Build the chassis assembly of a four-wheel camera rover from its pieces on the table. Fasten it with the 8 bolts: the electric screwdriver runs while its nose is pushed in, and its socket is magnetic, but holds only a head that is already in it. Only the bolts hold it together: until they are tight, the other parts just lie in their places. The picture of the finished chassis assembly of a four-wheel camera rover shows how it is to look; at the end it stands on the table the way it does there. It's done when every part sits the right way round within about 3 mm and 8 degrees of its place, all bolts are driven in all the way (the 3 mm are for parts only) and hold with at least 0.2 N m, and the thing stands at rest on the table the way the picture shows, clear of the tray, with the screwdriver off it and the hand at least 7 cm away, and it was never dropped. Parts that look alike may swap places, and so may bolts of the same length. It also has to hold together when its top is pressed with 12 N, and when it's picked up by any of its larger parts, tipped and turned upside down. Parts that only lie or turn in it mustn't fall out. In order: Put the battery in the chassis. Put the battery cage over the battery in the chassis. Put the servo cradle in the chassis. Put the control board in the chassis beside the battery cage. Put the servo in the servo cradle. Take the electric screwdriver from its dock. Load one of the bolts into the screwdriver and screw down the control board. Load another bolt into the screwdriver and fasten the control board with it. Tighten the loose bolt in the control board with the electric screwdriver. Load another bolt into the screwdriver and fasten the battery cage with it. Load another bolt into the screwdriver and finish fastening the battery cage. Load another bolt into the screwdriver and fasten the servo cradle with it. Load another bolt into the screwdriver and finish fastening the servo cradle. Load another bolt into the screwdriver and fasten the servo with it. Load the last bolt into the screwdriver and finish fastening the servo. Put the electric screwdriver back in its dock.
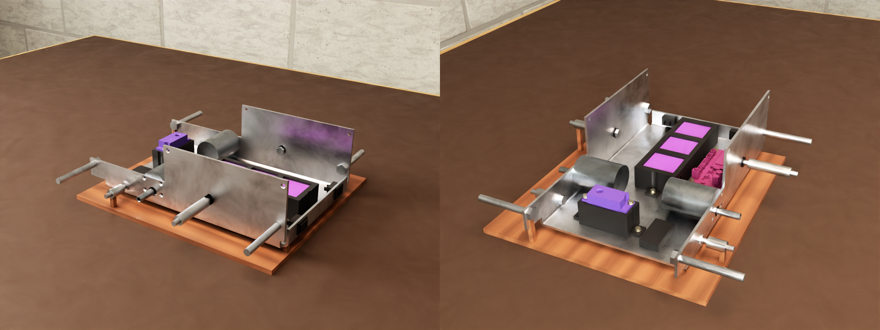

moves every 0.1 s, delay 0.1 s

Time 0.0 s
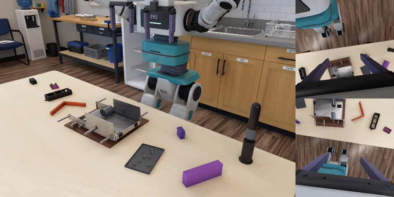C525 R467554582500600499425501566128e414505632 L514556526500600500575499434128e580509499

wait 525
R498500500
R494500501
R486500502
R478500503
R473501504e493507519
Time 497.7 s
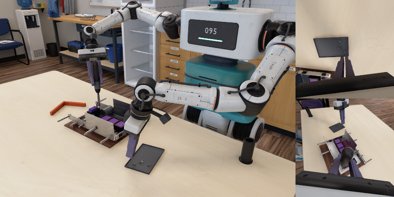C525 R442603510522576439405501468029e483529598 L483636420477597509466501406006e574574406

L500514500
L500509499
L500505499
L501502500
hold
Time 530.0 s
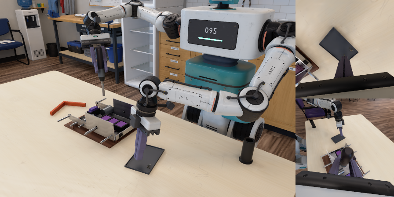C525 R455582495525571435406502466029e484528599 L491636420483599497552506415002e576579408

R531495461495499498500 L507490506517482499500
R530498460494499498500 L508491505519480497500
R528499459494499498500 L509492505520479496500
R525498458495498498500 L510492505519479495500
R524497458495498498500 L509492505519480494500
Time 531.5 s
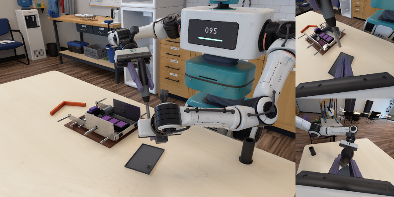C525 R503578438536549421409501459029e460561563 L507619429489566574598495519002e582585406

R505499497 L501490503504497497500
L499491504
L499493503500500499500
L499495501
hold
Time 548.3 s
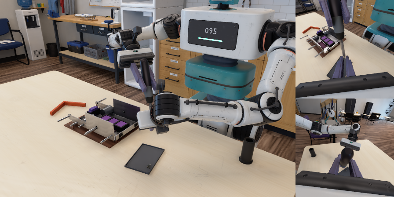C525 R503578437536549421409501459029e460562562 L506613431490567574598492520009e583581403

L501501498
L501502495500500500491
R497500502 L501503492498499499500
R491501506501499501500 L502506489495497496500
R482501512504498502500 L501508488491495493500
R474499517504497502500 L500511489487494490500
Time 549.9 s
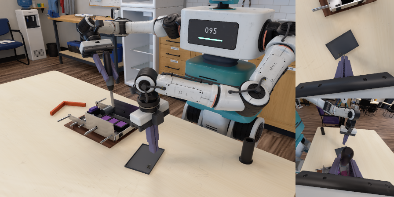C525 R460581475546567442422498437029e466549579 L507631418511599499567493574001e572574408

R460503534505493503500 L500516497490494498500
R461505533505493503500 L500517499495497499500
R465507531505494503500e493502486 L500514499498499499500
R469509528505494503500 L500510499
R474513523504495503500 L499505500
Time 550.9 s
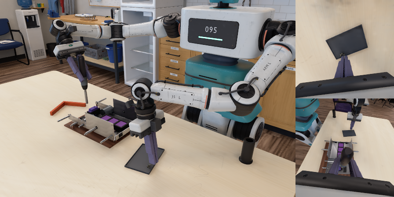C525 R433596497550575457434501425029e462554569 L506639417514599490563500578001e570576411

R500519501
R500511500
R500505500
hold
hold
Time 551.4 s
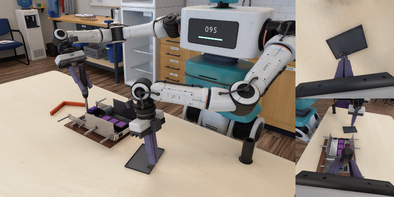C525 R433602497549576458434501425029e462556570 L506639417514599490563500578001e570576411

R500499500
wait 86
R500496500 L500498500
R500492500 L500496500
R500486500 L500493501502501500500
R501479501 L500491502506503501500
R503472498499500500500 L500490504511506502500
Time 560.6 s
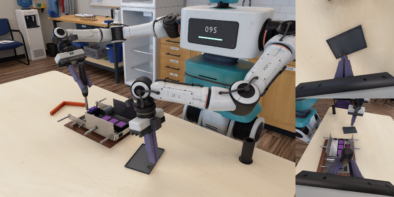C525 R433598497549576458434501425029e462555570 L506637418513599492564498577001e571575410

R507469494499501499500 L501488506516510504500
R514471487498503499500 L501488509520512506500e513501486
R523475480497504498500e503491512 L501488510522513507500
R532480474496505498500 L500487510523514509500
R537485470496507497500 L500486510523514510500e513503494
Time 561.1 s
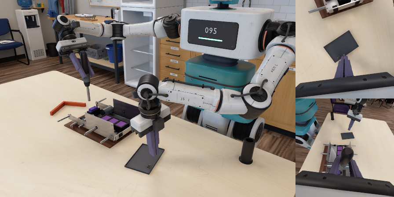C525 R443583489548574452429499429029e463551574 L507630422504596528581481555001e577577404

R541491467495507497500 L501486510523513511500
R541495465495507496500 L501487510522512513500
R541498465495507496500 L501488510521512514500
R539498465495508496500 L500487508520511514500
R539497465494508496500 L500486507516508512500
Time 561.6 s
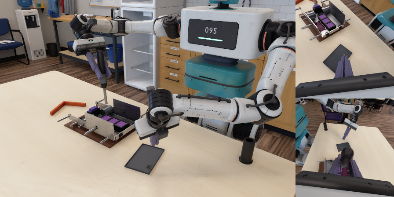C525 R465581470544566440420499440029e466548579 L507623427493576564595486527001e582580403

R540496465494507496500 L500486506512506509500
R539497465495507496500 L500487505507504505500
R538497465495507496500 L499489505503502502500
R538497464494507496500 L499491504501500501500
R538496463494507496500 L499494503
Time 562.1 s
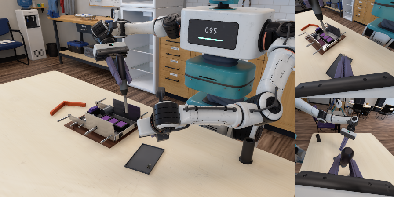C525 R487579451540557428413499451029e463553574 L506616430491567574598492520001e583581404

R536497466495506497500
R532498471495505497500
R525498479496504497500
R517497486497503498500
R510497492
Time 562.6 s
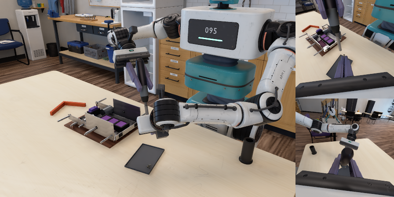C525 R501579438536550421409501459029e460560563 L506616430490567574598492520001e583581404

hold
hold
hold
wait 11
L500499500
L500498500500501500500
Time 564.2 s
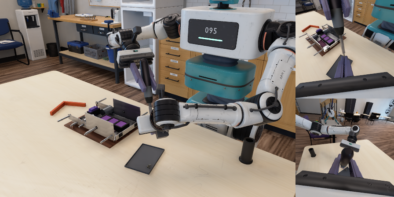C525 R503578437535549421409501460029e460561562 L506616430490567574598492520001e583581404

L500496500
L500496500500501500500
L500496500
L500496500
L500496501500501499500
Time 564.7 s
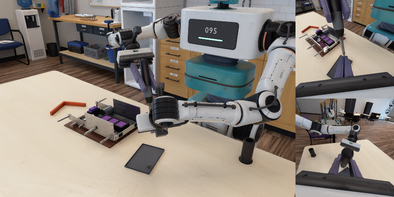C525 R503578437535549421409501460029e460561562 L506614430491567574598492519001e582580403

L500497501
L500498501500500500500
L500498501
hold
hold
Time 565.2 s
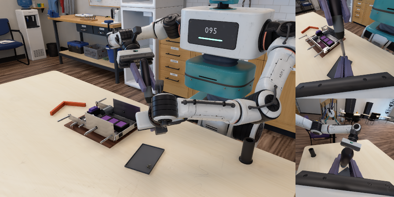C525 R503578437536549421409501459029e460561562 L506613430492567574598491518001e581579403

hold
L500499500
R500500500
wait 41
L500499500501500500514
L500499500501500500508
hold
hold
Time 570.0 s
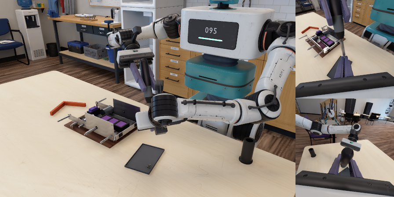C525 R503578437535550421409501460029e460561562 L506612430492567574598491518015e581579403

hold
hold
L500501499
L501501496
R497499502 L501503493498499499500
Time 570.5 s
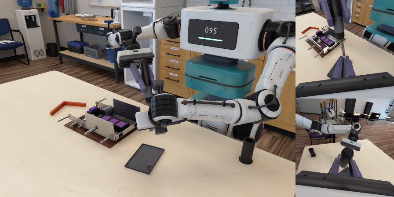C525 R503578437535549421409501460029e460561562 L506613430492566574598491518009e581579403

R492500504501499500500 L501506490495498497500
R484501510502498501500 L501509490491496493500
R477501516502497503500 L501512490487494490500
R470502523503495503500 L500514491483491488500
R465502529504494503500 L500515492481489487500
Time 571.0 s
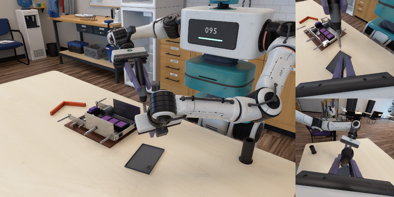C525 R495579442537553424410500456029e462557569 L507617425496578562595483527009e580576402

R463501533505494504500 L499515493479489487500
R463501535505494504500 L499515493478488488500
R463501535505493504500 L500514493478487489500e492493502
R462502535505493504500 L501514492478486491500
R460502534505493504500 L500514492477486492500
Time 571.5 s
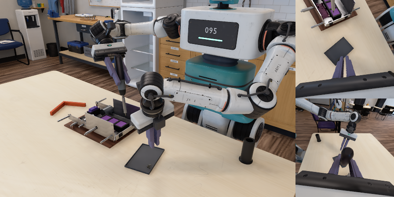C525 R473580463543562435417498444029e465550578 L507626420506597523578481559009e576573404

R460502534505493503500 L500513492478487493500
R460502534505493503500 L500514493480488495500
R460502534505493504500e497498495 L500516495484490497500
R461503534505493504500 L500517497489494498500
R462504534505494503500 L500518498494497498500
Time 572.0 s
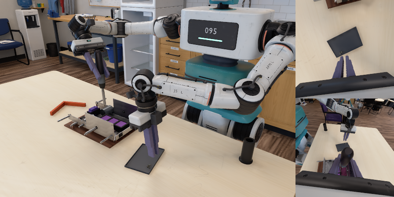C525 R451581481547570446426498433029e464550576 L506634418513599491564498577009e570573409

R464506532505494502500 L500516500
R468509529505494503500 L500511500
R474513523504495503500 L500506500500500501500
R480517517503496502500
R486523511503497501500
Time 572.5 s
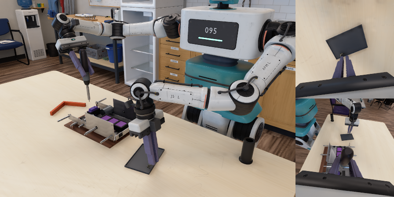C525 R436586494549575455433500426029e461552569 L506639417514598489563499578009e570575411

R492529507 L500500500
R497529503
R500526502
R501520501
R501512500
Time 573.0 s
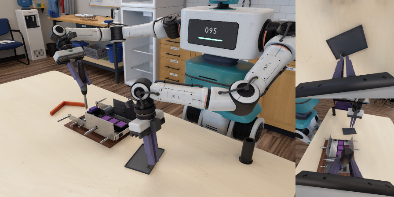C525 R433601497550576457434501425029e462556569 L506639417514598490563500578009e570575411

R500505500
R500501500
hold
hold
hold
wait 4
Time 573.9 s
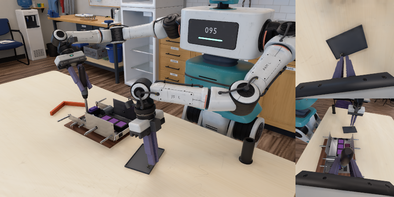C525 R433603497550576458434501425029e462556569 L506639417514598490563500578009e570575411

hold
hold
hold
hold
hold
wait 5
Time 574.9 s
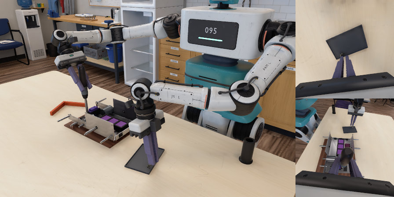C525 R433603497550576458434501425029e462556569 L506639417514598490563500578009e570575411

hold
hold
hold
hold
hold
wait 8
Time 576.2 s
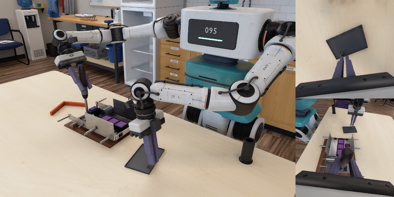C525 R433603497550576458434501425029e462556569 L506639417514598490563500578009e570575411

hold
hold
hold
hold
hold
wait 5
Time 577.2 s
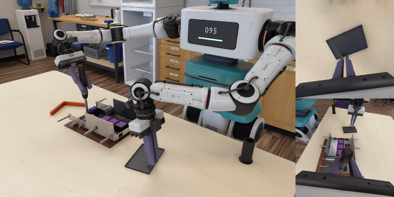C525 R433603497550576458434501425029e462556569 L506639417514598490563500578009e570575411

hold
hold
hold
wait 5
L500500500500500500503
L500501500500500500503
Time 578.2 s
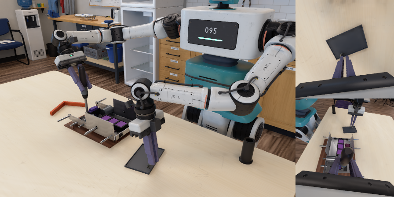C525 R433603497550576458434501425029e462556569 L506639417514598490563500578009e570575411

L501502500500500500503
L501503500500500500503
L500504499500500500503
L500505500500500500495
L500505500
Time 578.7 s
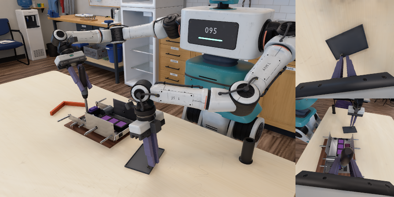C525 R433603497550576458434501425029e462556569 L506641417514598490563499578012e570576411

L500504500
L500503501
L499502502
L498501503
L497500505
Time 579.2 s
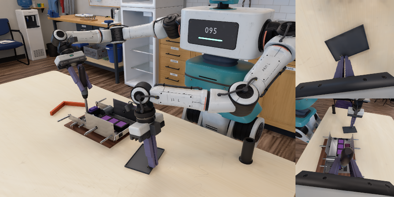C525 R433603497550576458434501425029e462556569 L506643418514598490563499578004e570577412

L496500506
L495500506
L495500506
L495501506
L495501506
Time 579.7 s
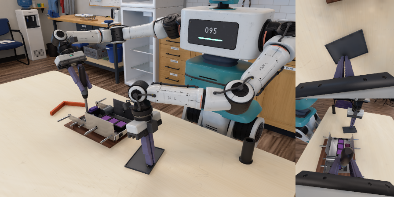C525 R433603497549576458434501425029e462556569 L503642421514598489563499578004e567576415

L495501506
L495500506
L496499505
L497496503
L499493501
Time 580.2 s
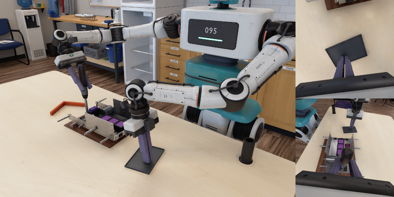C525 R433603497550576458434501425029e462556569 L501642424514598490563499578004e565576417

L501491499
hold
hold
L500500500
hold
hold
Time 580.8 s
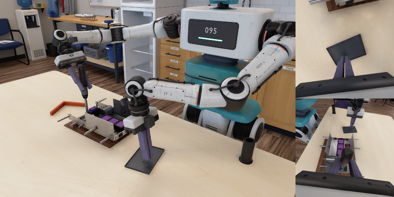C525 R433603497550576458434501425029e462556569 L501640424514598490563499578004e565575417

hold
hold
hold
hold
hold
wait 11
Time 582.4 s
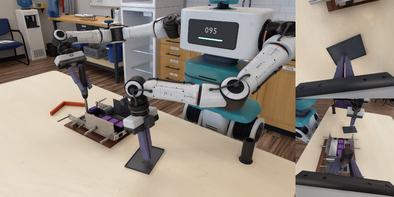C525 R433603497550576458434501425029e462556569 L501640424514598490563499578004e565575417

hold
hold
hold
hold
hold
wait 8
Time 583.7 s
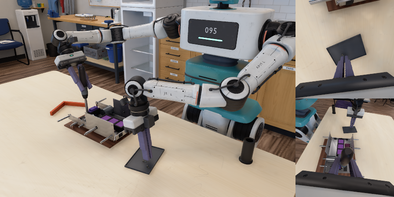C525 R433603497550576458434501425029e462556569 L501640424514598490563499578004e565575417

hold
hold
hold
hold
hold
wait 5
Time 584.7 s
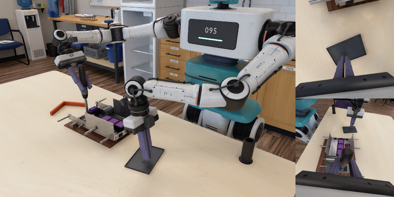C525 R433603497550576458434501425029e462556569 L501640424514598490563499578004e565575417

hold
hold
hold
hold
hold
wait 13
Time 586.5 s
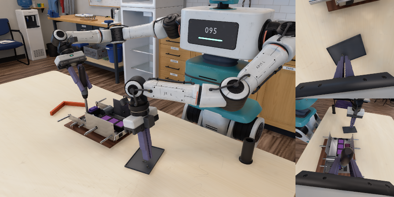C525 R433603497550576458434501425029e462556569 L501640424514598490563499578004e565575417

hold
hold
hold
hold
hold
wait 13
